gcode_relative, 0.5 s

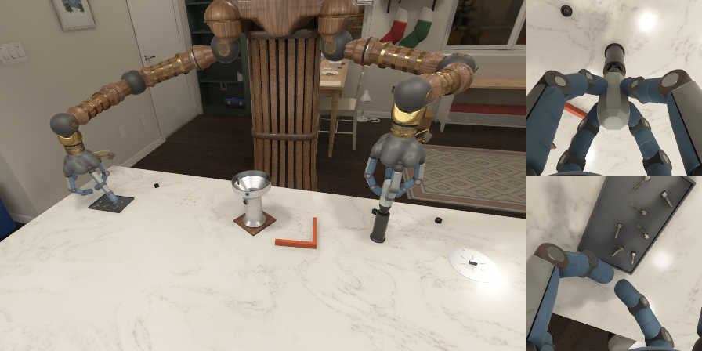R 619 -677 820, 0 0 -100, 93 -37 0, 9, tips 0 -14 163, 144 0 160, 0 14 163, -146 0 158. L 666 401 949, 0 -1 -100, 11 99 -1, 27, tips 0 23 178, 24 0 178, 0 -24 178, -23 0 178. Base. Camera 1384 189 1434, -83 -18 -53, -19 98 -5

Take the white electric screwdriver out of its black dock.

T1 G91 G1 X-0.3 Y-0.2 Z0.0 A0.0 B0.0 C0.0 S8.8
T2 G91 G1 X-1.9 Y-7.5 Z98.5 A0.0 B0.0 C0.0 S12.5
T2 M100 (middle) 1.1 -0.4 -0.1
